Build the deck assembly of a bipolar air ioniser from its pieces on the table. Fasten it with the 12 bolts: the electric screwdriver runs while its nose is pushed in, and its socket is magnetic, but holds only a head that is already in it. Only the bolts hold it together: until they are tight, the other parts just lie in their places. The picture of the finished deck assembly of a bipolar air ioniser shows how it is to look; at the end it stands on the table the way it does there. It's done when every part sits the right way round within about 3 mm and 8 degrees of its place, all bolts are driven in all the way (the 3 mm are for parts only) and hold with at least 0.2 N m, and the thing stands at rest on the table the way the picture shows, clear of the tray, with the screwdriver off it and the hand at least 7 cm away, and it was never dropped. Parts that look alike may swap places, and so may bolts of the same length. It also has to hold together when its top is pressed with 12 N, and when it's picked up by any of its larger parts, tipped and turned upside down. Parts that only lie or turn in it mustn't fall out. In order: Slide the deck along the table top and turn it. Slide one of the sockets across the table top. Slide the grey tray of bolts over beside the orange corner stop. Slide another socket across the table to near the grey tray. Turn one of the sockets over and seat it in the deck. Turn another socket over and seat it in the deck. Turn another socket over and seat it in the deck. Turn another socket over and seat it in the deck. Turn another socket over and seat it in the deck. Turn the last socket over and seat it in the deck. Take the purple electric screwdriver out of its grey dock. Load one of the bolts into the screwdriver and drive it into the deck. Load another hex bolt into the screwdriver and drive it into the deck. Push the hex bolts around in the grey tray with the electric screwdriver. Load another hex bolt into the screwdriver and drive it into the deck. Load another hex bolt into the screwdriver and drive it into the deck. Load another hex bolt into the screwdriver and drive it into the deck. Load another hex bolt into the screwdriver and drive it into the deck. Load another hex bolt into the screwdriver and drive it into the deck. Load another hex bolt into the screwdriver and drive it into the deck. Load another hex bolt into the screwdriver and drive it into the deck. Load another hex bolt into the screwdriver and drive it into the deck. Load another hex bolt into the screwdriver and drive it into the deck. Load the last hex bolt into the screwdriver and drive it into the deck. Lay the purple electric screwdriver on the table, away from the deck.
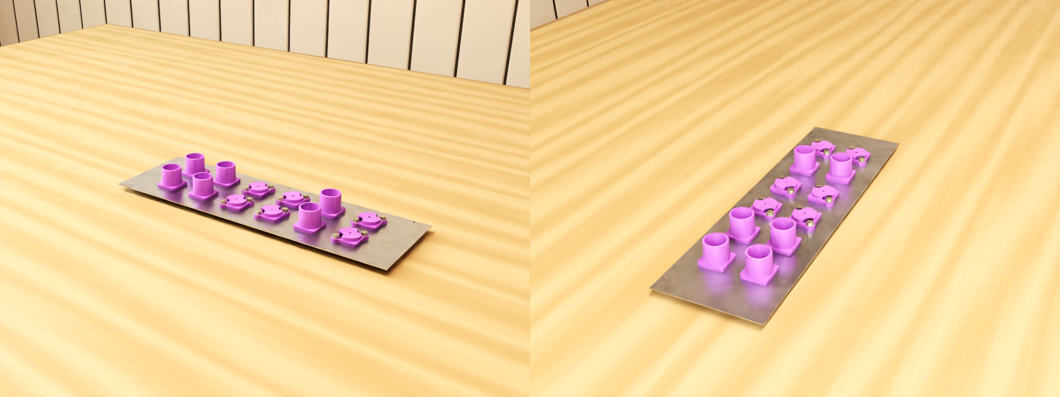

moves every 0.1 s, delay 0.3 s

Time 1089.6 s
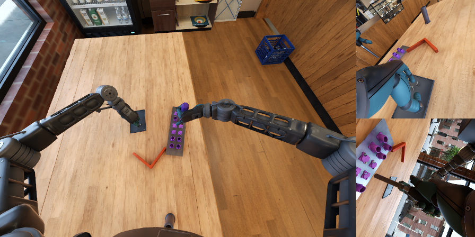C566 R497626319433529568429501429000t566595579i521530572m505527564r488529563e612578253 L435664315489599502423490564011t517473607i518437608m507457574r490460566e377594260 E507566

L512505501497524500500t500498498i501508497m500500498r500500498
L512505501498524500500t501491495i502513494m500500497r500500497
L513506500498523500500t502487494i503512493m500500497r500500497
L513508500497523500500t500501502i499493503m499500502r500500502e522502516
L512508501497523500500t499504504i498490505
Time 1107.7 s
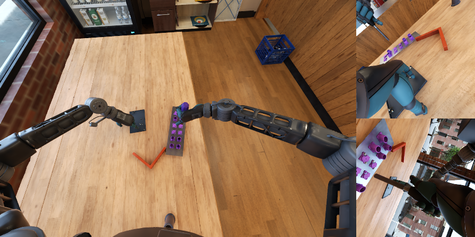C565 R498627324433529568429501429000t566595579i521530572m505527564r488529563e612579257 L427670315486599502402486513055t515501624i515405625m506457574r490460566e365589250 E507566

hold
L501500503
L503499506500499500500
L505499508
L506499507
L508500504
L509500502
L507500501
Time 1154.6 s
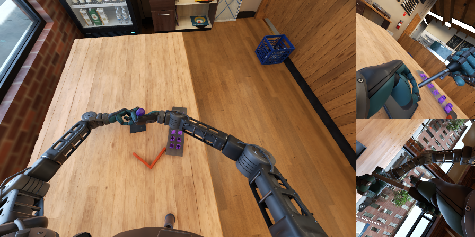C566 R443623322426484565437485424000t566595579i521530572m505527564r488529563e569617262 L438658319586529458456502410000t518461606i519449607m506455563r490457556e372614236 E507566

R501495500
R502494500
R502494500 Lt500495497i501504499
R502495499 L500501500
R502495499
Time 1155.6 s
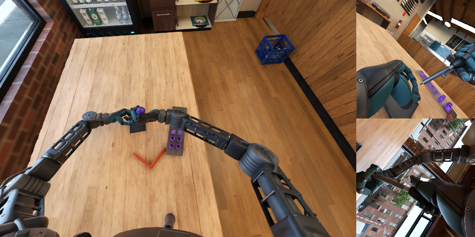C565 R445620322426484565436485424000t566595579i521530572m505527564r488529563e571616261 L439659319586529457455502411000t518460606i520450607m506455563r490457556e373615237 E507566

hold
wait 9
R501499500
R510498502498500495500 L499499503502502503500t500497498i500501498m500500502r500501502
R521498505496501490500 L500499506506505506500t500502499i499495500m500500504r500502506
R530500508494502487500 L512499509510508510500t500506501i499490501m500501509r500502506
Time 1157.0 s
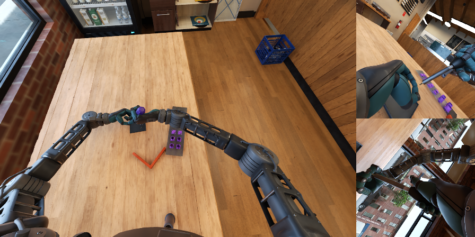C565 R445620322426484565436485424000t566595579i521530572m505527564r488529563e571616261 L438659319586529457455502411000t517460606i519450607m506455563r490457556e373615237 E507566

R534503508493502485500 L526499510513511513500t500506501m500501506r500501506
R536504507493501484500e533453513 L532499511515512515500r500501505
R536505508493501484500 L532499511515512515500m500500502
R539507509493502484500 L531498511515513515500r500500502
R543509508494502486500 L531499510515513515500m500500502
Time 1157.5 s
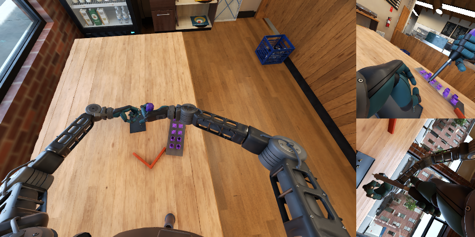C565 R461622325427508568432493427000t566595579i521530572m505527564r488529563e588599266 L447660323570553453440508420002t517466606i518441608m507456571r490460564e375614245 E507566

R547513505496501490500 L532499510515512515500m500500502
R547517502497500494500 L533499509515512515500
R540519501498500497500e520497487 L533499509515512515500
R531519501 L532500509515512515500
R518518501 L532500509515512515500
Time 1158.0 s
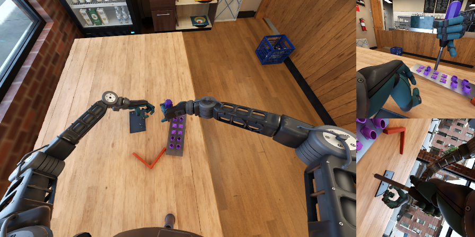C566 R484629328432529568430501429000t566595579i521530572m505527564r488529563e602582265 L462659329541582459421509439003t517466607i518440608m507457574r490460566e382612256 E507566

R506516500 L530500508515512514500
R500510500 L519500505510508509500
hold
L500500500
hold
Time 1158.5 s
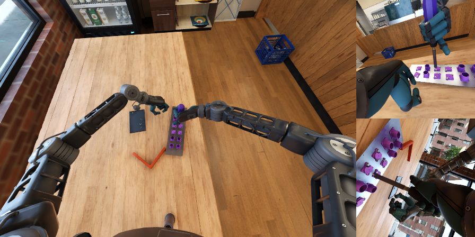C565 R494638328433529568429501429000t566595579i521530572m505527564r488529563e606586261 L477661334512596476409501459003t517466607i518440608m507457574r490460566e392611268 E507566

hold
hold
hold
L499500500500500501500
hold
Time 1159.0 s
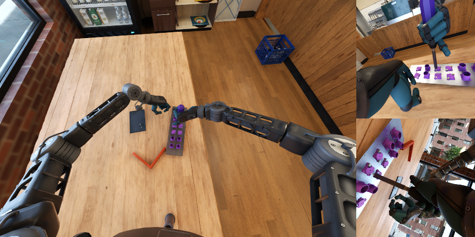C565 R494639328433529568429501430000t566595579i521530572m505527564r488529563e606586261 L477661334511597476409501459003t517466607i518440608m507457574r490460566e393611268 E507566

hold
hold
hold
hold
hold
hold
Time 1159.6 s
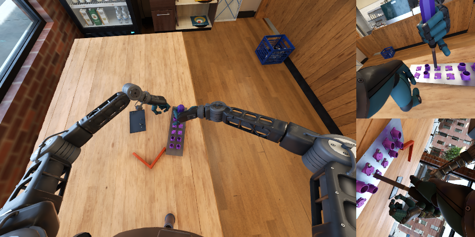C565 R494638328433529568429501429000t566595579i521530572m505527564r488529563e606586261 L477661334510597476409500459003t517466607i518440608m507457574r490460566e393611268 E507566

hold
hold
hold
hold
hold
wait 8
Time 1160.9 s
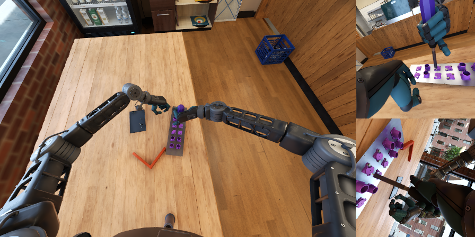C565 R494638328433529568429501430000t566595579i521530572m505527564r488529563e606586261 L477661334510597476409500459003t517466607i518440608m507457574r490460566e393611268 E507566

hold
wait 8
R501500501
R502502503
R501502503
R499502501
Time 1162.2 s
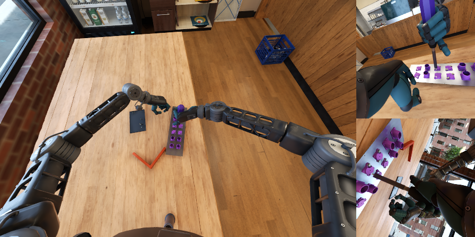C565 R494639328433529568429501430000t566595579i521530572m505527564r488529563e606586261 L477661334510597476409500459003t517466607i518440608m507457574r490460566e393611268 E507566

hold
R501500499
R502500499
R502500501
R501500502
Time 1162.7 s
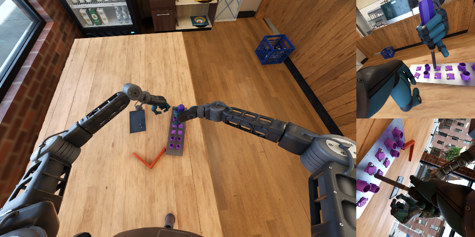C565 R494640329433529568429501429000t566595579i521530572m505527564r488529563e605587261 L477661334510597476409500459003t517466607i518440608m507457574r490460566e393611268 E507566

R499500503
R497500501
R497500499
R499500498
R501500498
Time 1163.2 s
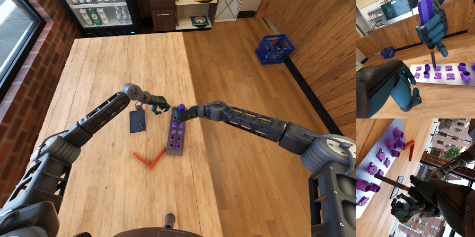C565 R494640329433530568429501430000t566595579i521530572m505527564r488529563e605587261 L477661334510597476409500459003t517466607i518440608m507457574r490460566e393611268 E507566

R502500499
R503501501
R501501502
R499501503
hold
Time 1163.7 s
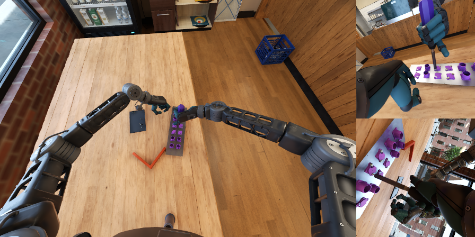C565 R494640329433530568429501429000t566595579i521530572m505527564r488529563e605587261 L477661334510597476409500459003t517466607i518440608m507457574r490460566e393611268 E507566

R498500500
R499498499
R500499500
R501500501
hold
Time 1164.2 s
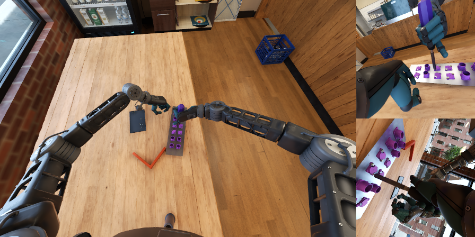C565 R494640329433530568429501430000t566595579i521530572m505527564r488529563e605587261 L477661334510597476409500459003t517466607i518440608m507457574r490460566e393611268 E507566

hold
hold
hold
hold
hold
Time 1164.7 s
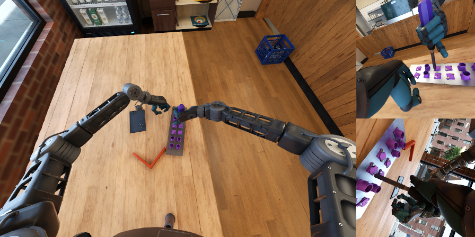C565 R494640329433530568429501430000t566595579i521530572m505527564r488529563e605587261 L477661334510597476409500459003t517466607i518440608m507457574r490460566e393611268 E507566

hold
hold
hold
hold
hold
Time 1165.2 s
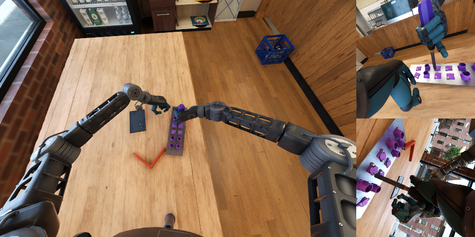C565 R494640329433530568429501430000t566595579i521530572m505527564r488529563e605587261 L477661334510597476409500459003t517466607i518440608m507457574r490460566e393611268 E507566

R500500500
R499501499
hold
hold
R499500499
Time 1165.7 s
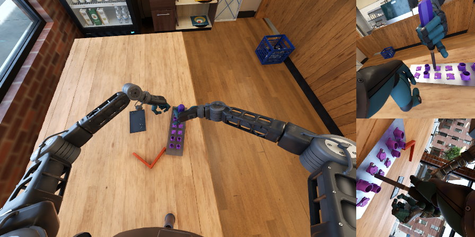C565 R494641329433530568429501430000t566595579i521530572m505527564r488529563e605588261 L477661334510597476409500459003t517466607i518440608m507457574r490460566e393611268 E507566

R500500499
R501500499
R501500500
R501500501
R500500501
R499500501
hold
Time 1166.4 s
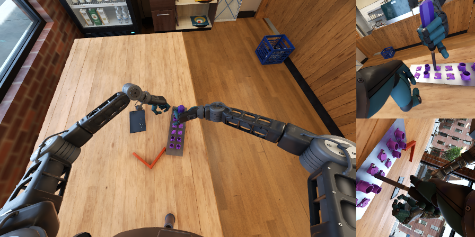C565 R494641329433529568429501429000t566595579i521530572m505527564r488529563e605588261 L477661334510597476409500459003t517466607i518440608m507457574r490460566e393611268 E507566

R499499499
hold
R500500499
R501500500
hold
R500501500
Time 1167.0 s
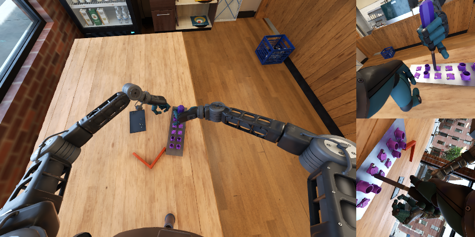C565 R494641329433529568429502429000t566595579i521530572m505527564r488529563e605588261 L477661334510597476409500459003t517466607i518440608m507457574r490460566e393611268 E507566

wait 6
R500500500
R499499500
hold
R500499498
R501499498
R502499500
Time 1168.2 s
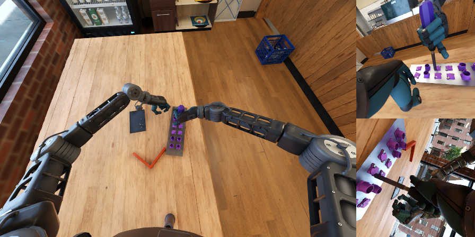C566 R493641329433530568430502429000t566595579i521530572m505527564r488529563e604587262 L476660334511597476409500458003t517466607i518440608m507457574r490460566e392611268 E507566

hold
R500500502
R498500502
R498500500
R499500499
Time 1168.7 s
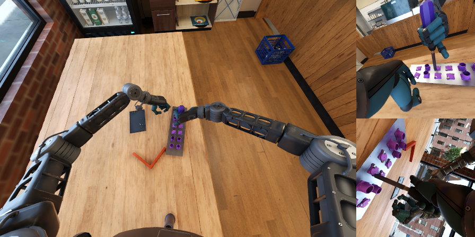C565 R494641329433529568429502429000t566595579i521530572m505527564r488529563e605588261 L477661334510597476409500459003t517466607i518440608m507457574r490460566e393611268 E507566

R500500498 L500500500
R501500498
R501500499
R501500501
R500500501
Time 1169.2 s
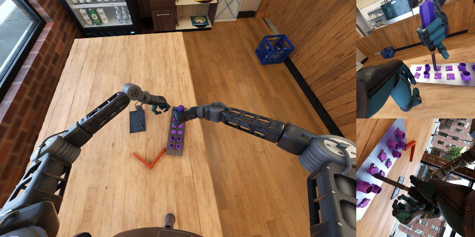C566 R493641329432530568430502429000t566595579i521530572m505527564r488529563e605588262 L476660334511597477409500458003t517466607i518440608m507457574r490460566e392611268 E507566

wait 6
R500501500
R499502500
R499503500
R499505500
R499505499
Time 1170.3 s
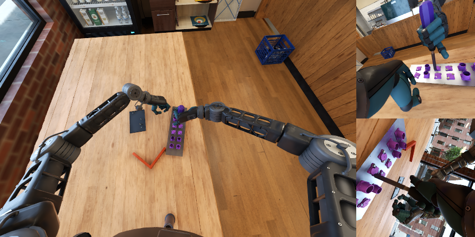C565 R494641329433530568429501429000t566595579i521530572m505527564r488529563e605588261 L477661334510597476409500459003t517466607i518440608m507457574r490460566e393611268 E507566

R500505499
R500505500
R500505499
R500505499
hold
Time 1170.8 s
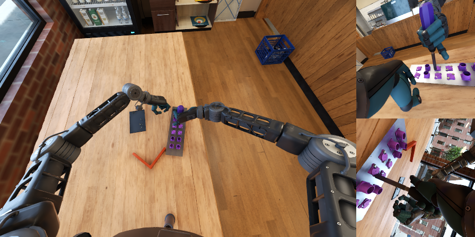C566 R493642329433530567430502429000t566595579i521530572m505527564r488529563e604588262 L476660334511597477409500458003t517466607i518440608m507457574r490460566e392611268 E507566

hold
hold
R500505500
hold
hold
